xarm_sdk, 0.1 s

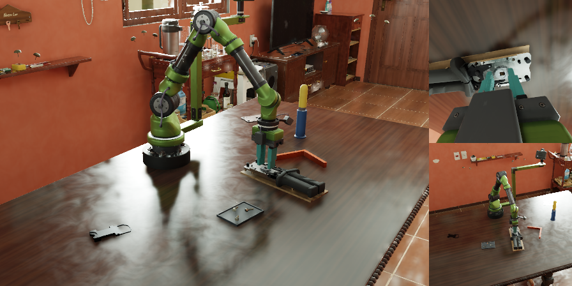R 353 93 48, 0 0 -100, -98 18 0, 33. Camera 1021 -1156 658, -54 76 -36, 82 58 1
arm.set_servo_cartesian([352.7, 93.1, 48.2, -179.9, 0.1, -100.2])
arm.set_gripper_position(302)

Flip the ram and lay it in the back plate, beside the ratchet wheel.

arm.set_servo_cartesian([346.0, 68.9, 56.5, -180.0, 0.1, -100.5])
arm.set_gripper_position(338)
